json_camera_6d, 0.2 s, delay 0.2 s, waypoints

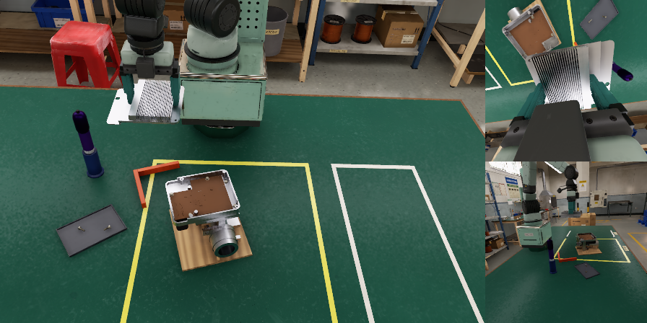R -191 -139 883, -5 69 72, -100 -3 -4, 85. Camera 869, 5 -72 -70
{"arm": {"position": [-0.191, -0.139, 0.883], "rotation": [0.005, 0.718, -0.696, -0.999, -0.033, -0.041], "gripper": 0.085}}

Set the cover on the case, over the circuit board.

{"arm": {"position": [-0.113, -0.073, 0.877], "rotation": [0.230, 0.698, -0.678, -0.972, 0.127, -0.198], "gripper": 0.070}}
